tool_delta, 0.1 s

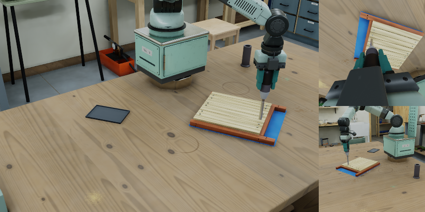R 369 597 1177, 0 100 1, -100 0 -2, 36. Camera 778, 0 50 87, 100 0 0

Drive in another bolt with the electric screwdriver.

R481491496500500500490
